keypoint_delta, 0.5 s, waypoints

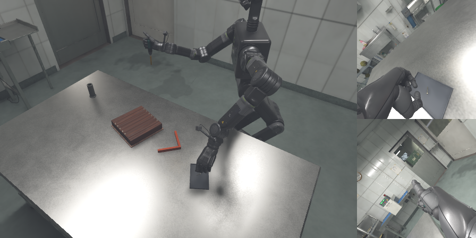R -261 742 1571, -98 3 -19, -19 1 98, 0, tips 66 95 80, 22 48 73, 5 45 72, -12 43 72, -29 46 73. L 124 1002 715, 0 100 0, 58 0 82, 2, tips 18 -35 106, 19 -59 108, 6 -43 74, -10 -40 66, -21 -39 59. Base. Camera 1059, 0 68 73, 100 -1 0

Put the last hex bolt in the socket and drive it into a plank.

R500499500500501500500501500t499500501i500500498m500500497r500500498l500500499 L495500496509500497490500504t500501500i500500500m500500500l500500500 B500500500
